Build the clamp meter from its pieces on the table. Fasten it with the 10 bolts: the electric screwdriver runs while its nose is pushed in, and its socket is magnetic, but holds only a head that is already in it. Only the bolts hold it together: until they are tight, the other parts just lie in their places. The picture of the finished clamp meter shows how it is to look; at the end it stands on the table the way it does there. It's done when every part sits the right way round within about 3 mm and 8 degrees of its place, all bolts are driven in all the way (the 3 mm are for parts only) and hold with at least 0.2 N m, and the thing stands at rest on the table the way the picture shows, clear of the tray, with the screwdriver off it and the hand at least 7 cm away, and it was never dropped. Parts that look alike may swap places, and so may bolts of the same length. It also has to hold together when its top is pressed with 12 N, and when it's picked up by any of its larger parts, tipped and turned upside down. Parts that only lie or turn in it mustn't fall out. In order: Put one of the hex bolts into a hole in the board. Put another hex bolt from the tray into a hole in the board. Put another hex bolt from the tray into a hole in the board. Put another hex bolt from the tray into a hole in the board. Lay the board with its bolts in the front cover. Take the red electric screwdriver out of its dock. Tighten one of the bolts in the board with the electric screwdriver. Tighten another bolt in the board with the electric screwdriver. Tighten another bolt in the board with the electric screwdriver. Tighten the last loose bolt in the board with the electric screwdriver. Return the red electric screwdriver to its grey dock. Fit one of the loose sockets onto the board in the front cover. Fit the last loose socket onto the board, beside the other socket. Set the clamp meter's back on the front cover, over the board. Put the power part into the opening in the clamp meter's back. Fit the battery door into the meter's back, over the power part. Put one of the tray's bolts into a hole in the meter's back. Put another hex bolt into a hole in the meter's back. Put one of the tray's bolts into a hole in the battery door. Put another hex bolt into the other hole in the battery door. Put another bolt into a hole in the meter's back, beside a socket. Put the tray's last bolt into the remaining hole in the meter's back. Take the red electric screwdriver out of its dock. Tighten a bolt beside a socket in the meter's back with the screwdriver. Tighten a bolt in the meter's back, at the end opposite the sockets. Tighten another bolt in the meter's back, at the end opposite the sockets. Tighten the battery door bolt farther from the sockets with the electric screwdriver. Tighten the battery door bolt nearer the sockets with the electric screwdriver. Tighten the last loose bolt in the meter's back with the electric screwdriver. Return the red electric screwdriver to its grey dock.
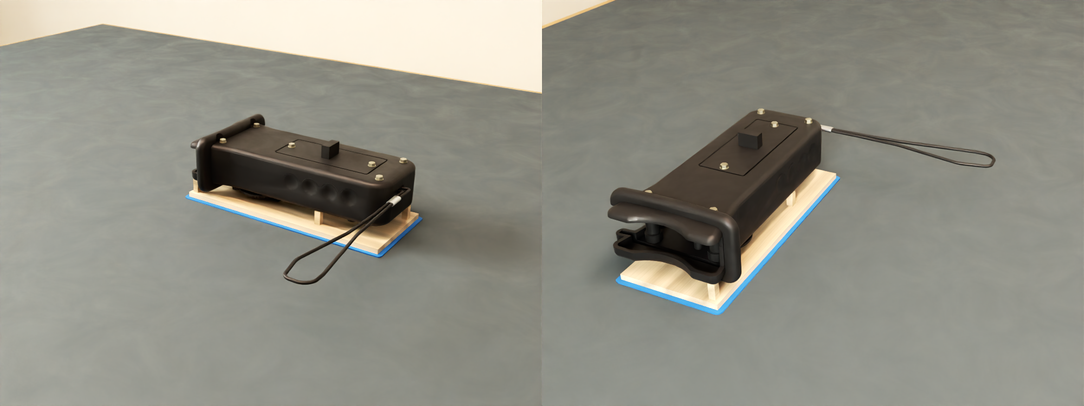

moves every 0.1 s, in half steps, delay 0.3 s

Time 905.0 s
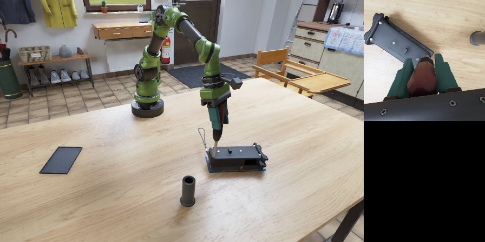C531 R534600405523595481434501424034e486529484

hold
hold
hold
hold
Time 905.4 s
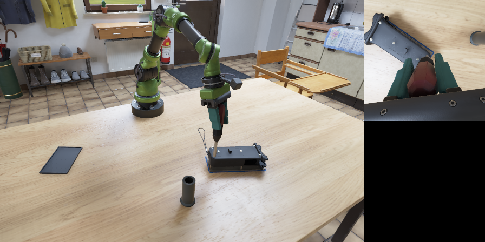C531 R534600405523595481434501424034e486529484

R500510500
hold
hold
R498510498
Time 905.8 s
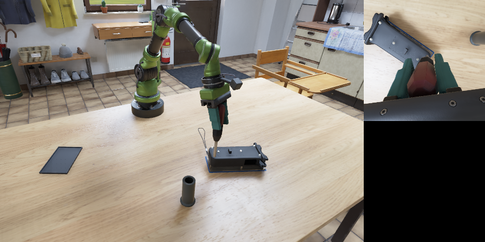C531 R534600405523595481434501424034e486529484

hold
hold
R500510500
hold
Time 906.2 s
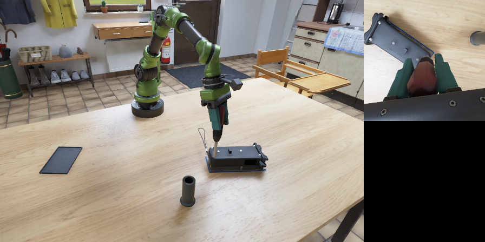C531 R534600405523596481434501424034e487529484

hold
hold
hold
hold
